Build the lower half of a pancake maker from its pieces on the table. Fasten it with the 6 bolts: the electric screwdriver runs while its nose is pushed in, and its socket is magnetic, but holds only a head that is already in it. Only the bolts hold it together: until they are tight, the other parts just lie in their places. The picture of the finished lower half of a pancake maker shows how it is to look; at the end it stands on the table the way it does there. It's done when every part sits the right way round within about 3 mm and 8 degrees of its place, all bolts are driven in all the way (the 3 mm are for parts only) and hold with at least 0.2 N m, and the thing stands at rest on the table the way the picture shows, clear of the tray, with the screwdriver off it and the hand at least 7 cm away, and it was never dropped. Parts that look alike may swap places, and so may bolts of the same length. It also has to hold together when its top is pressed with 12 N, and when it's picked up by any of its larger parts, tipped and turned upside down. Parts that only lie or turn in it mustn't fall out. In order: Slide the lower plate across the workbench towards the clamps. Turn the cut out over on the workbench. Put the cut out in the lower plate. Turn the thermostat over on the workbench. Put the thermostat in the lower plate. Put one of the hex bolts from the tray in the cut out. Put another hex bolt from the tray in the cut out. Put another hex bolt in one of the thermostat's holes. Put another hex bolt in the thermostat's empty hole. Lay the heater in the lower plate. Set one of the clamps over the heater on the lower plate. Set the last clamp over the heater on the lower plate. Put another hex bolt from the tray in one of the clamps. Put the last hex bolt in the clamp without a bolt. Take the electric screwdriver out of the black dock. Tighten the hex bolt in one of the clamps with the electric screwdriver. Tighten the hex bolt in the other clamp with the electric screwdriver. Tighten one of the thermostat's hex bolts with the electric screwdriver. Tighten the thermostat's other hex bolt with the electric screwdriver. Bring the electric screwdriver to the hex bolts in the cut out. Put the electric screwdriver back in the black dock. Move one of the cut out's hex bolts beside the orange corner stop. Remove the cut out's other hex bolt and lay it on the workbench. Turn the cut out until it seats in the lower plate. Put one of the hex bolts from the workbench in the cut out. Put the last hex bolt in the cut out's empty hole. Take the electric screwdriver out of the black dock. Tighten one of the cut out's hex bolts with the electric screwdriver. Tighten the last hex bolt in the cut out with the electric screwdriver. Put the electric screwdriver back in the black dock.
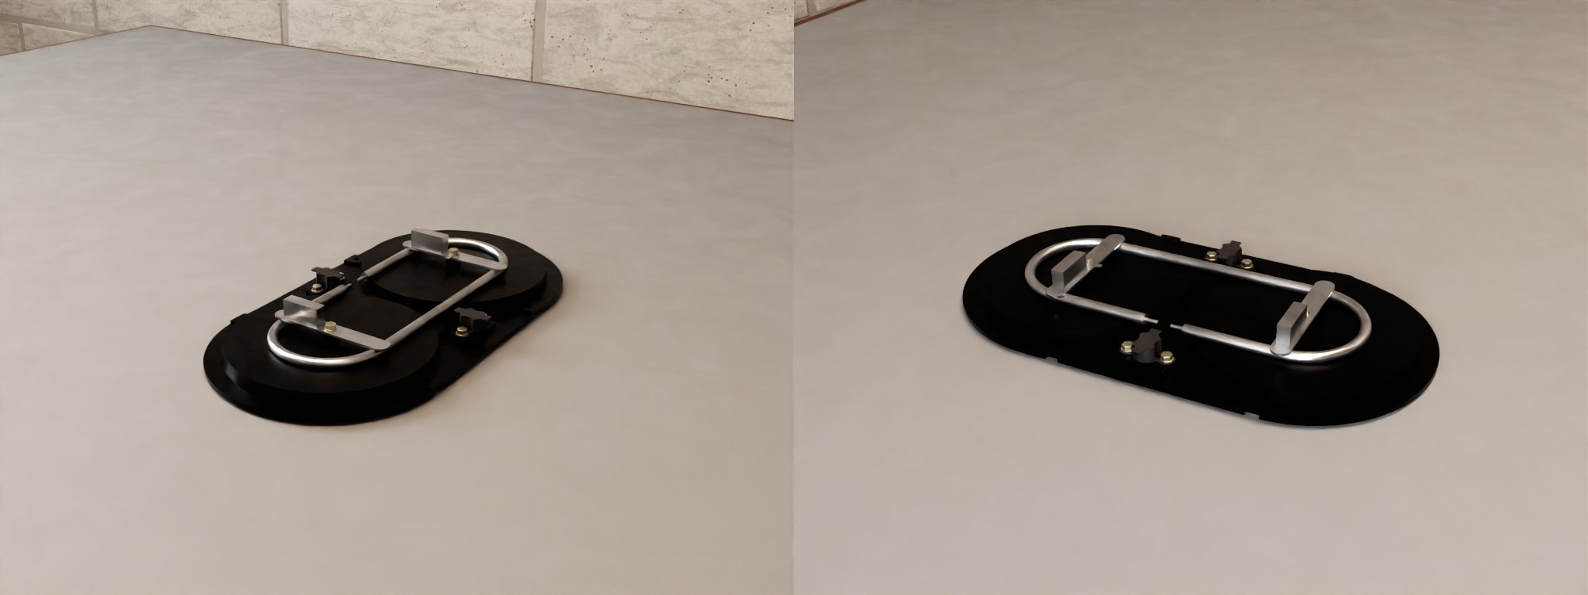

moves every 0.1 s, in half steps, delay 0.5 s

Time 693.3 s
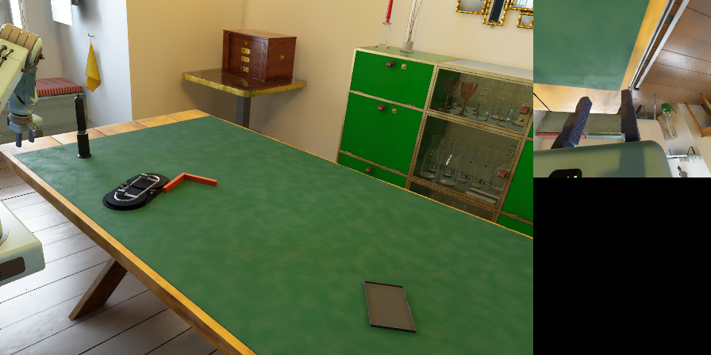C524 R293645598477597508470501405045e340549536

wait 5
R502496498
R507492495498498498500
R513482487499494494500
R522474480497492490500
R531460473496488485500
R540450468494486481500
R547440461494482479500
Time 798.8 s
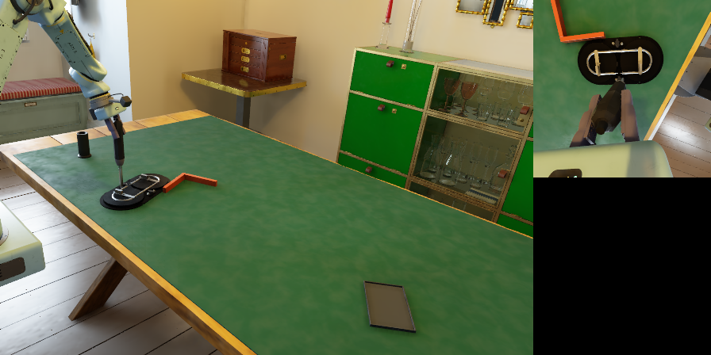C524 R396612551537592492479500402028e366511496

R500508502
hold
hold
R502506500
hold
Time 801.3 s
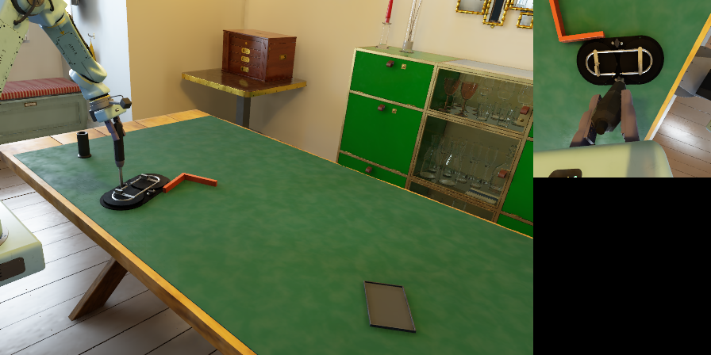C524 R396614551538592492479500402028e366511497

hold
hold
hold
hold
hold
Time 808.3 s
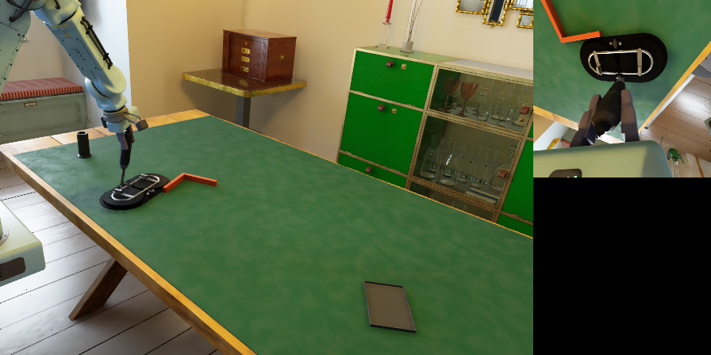C524 R407614538514597522475524406028e379505475

R545484531476498481500
R545488531478500481500
R539492529480500484500
R530504523483500486500
R518518516489500491500
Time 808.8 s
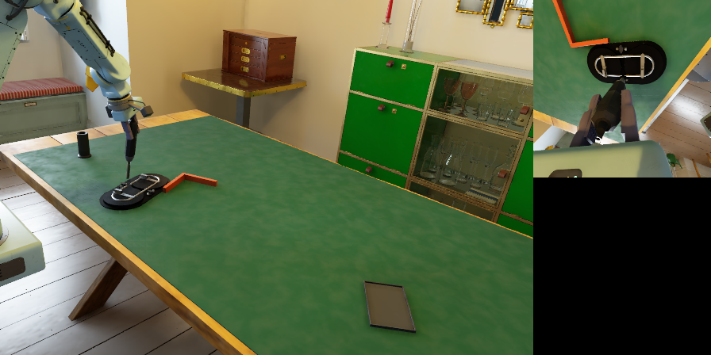C524 R412607542521597512477517404028e378506479

R509520507
R504514502500500498500
R500506498
R498502500
hold
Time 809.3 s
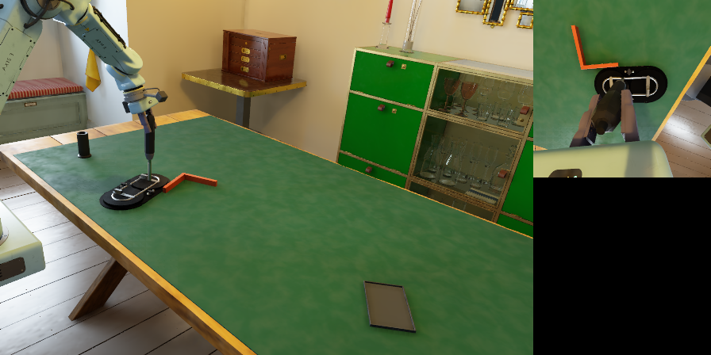C524 R422606550535594493479501402028e380513491

hold
hold
hold
hold
hold
hold
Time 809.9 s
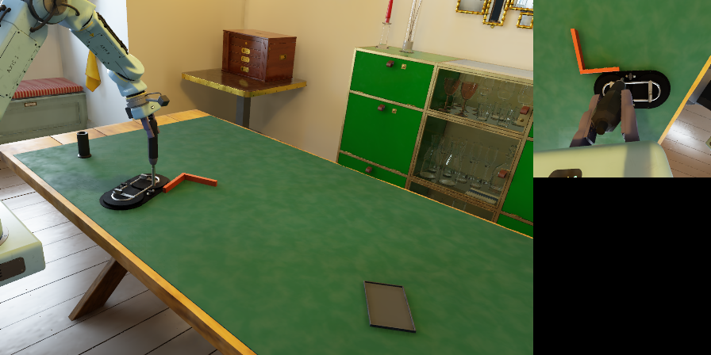C524 R423609550536593493479501402028e380513493

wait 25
R500498500
R504498500498500502500
R510498503495500506500
R519500508491502511500
R527502511488502517500
R534506516484500520500
R536508516483500522500
R530508516486500519500
R523506513488500515500
R511504507493500509500
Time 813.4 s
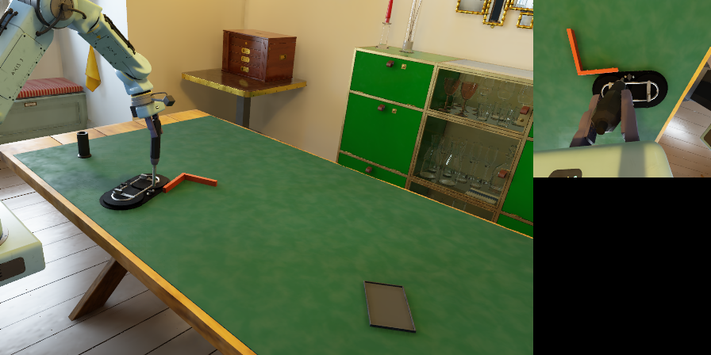C524 R427609552528595486478492403028e385518495

R504504502
R500502498
hold
hold
hold
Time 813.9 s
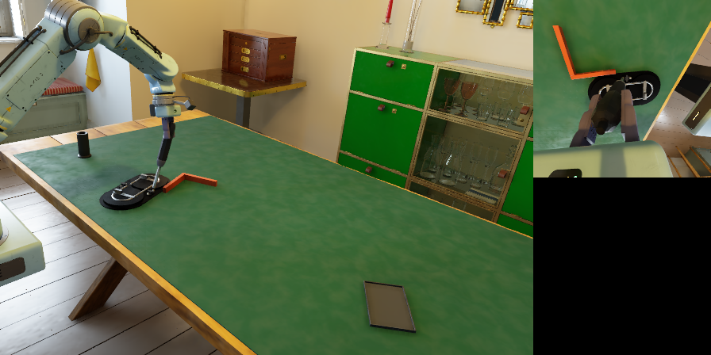C524 R434611555513596474481477405028e394527502

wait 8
R498502500498498500500
hold
R498504500
hold
R500502500
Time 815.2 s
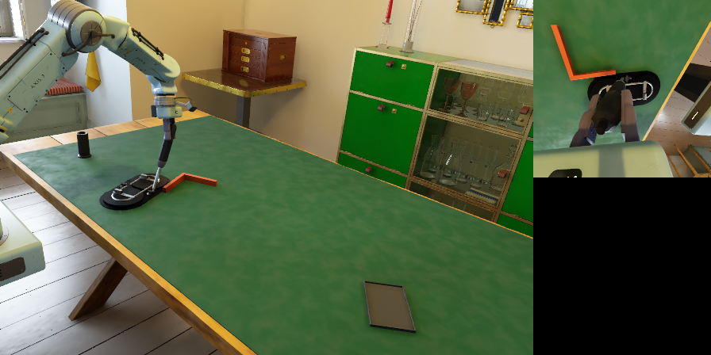C524 R434612555513596474481477405028e395528502

hold
R500500500
R498500500
hold
hold
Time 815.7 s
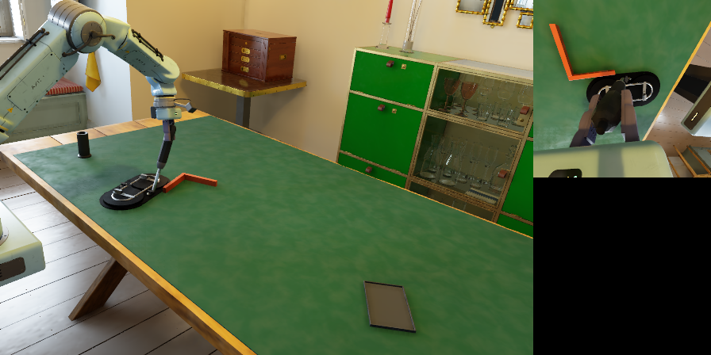C524 R434613555513595473482476405028e394529503

R498500500
R489498493506500497500
R480496484511500489500
R474496481514502485500
R472496481514502485500
R472498481514500485500
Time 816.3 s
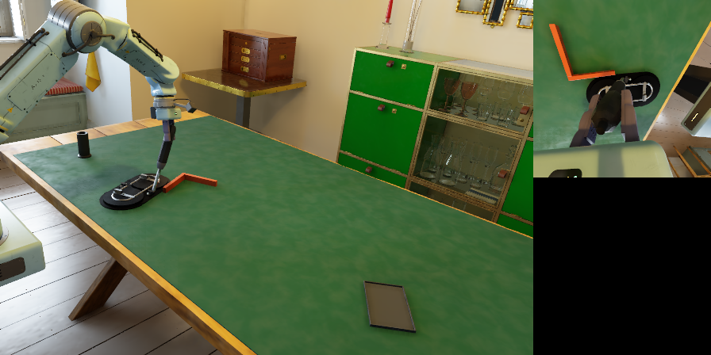C524 R434613555514595473482476405028e394529503

R472498481514500485500
R474500481512500487500
R478500483511500489500
R483500490
R494500497500500502500
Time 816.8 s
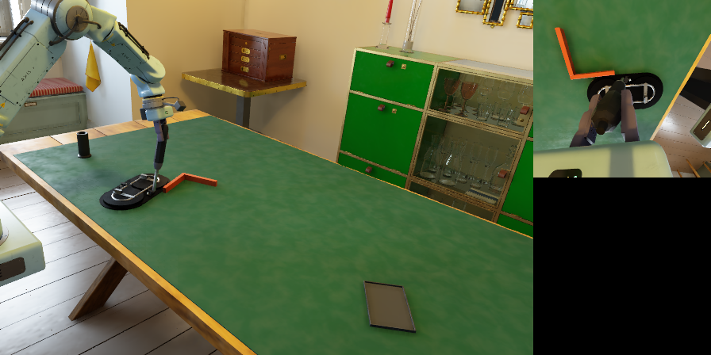C524 R429612551525595482479487403028e388520497

hold
hold
hold
hold
R498498500
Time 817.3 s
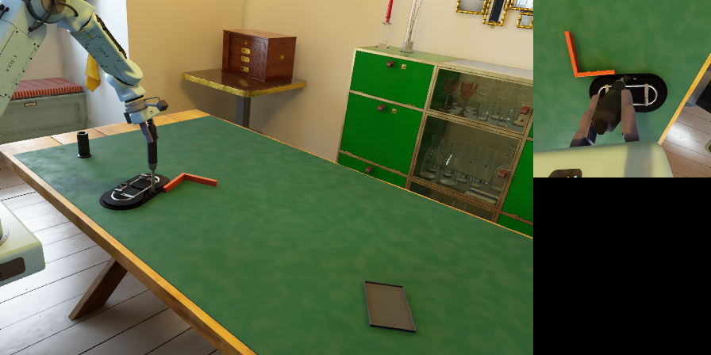C524 R423612546537592492478500402028e380513492

R498496500500500502500
hold
R500500500
hold
hold
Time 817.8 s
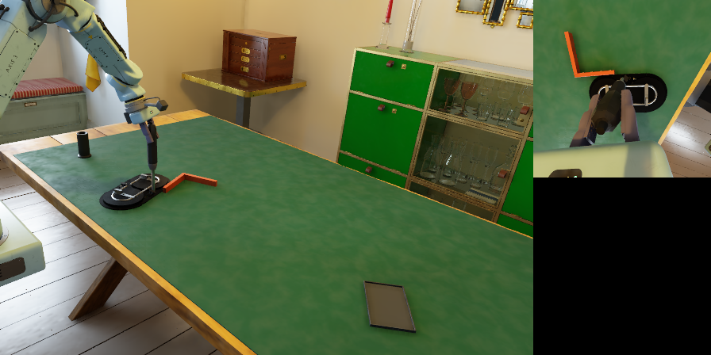C524 R423612546537592492478500402028e380513492

hold
hold
hold
R500498500
R500494500
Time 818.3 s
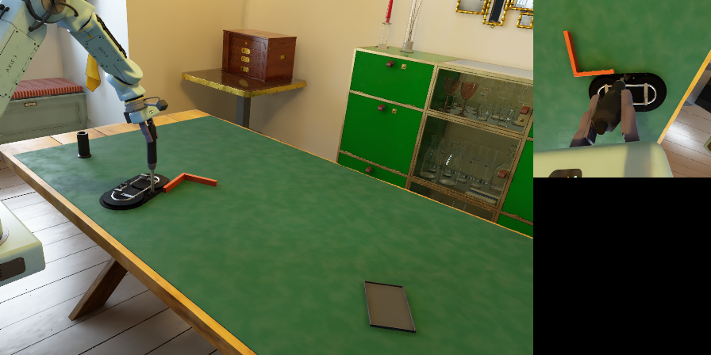C524 R423612546537593491478499402028e380513492

R500490500
R500488502
R501486506
R501490510
R500494514
R500498514
R501498512
hold
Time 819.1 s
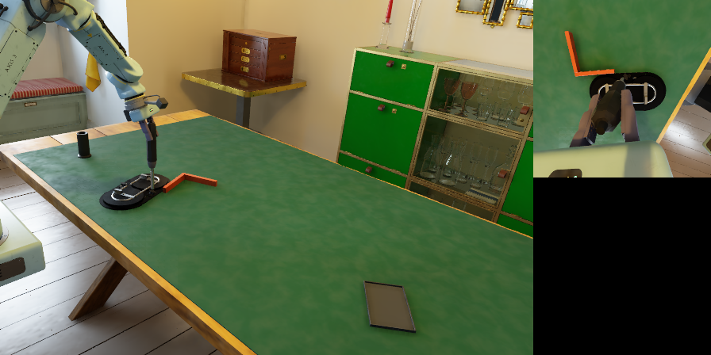C524 R423610547536593491478499402028e380513491

hold
hold
hold
hold
hold
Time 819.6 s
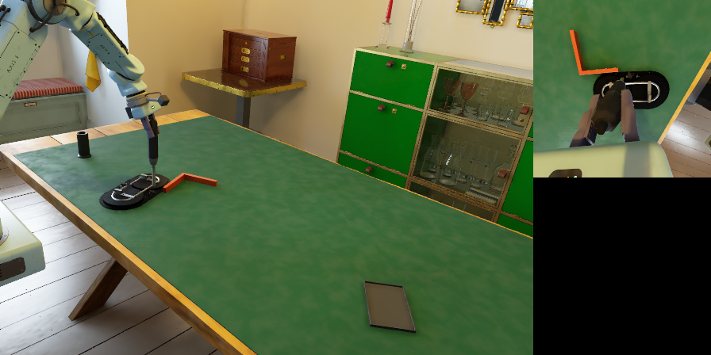C524 R423609550536593491478499402028e380514493

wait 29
R501500494
R499500488
R500500484502500500500
R500502484
R499504488
R498504496
hold
hold
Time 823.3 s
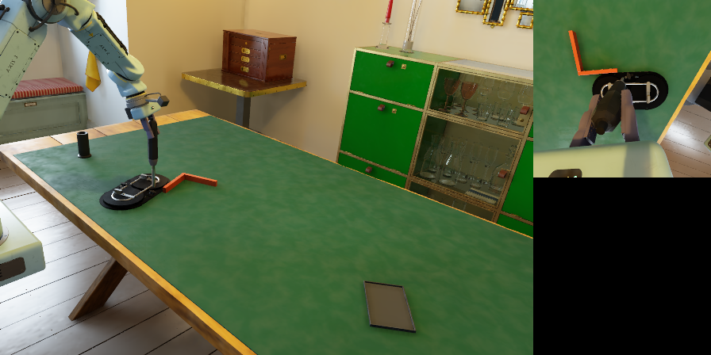C524 R423609548536593492478500402028e380513492

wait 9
R500502498
R500504498
R500504498
R500502498
R500502498
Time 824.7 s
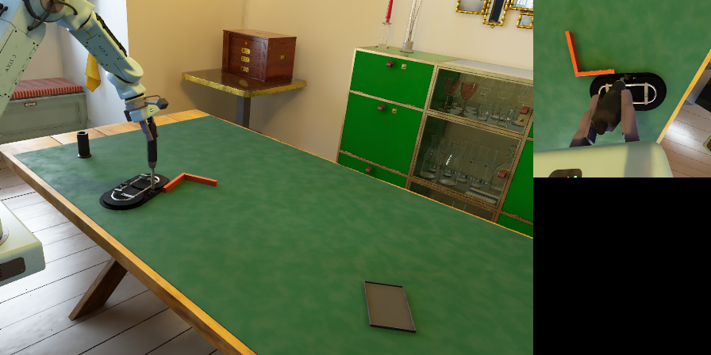C524 R423610546536593492478500402028e380513491

hold
hold
hold
hold
hold
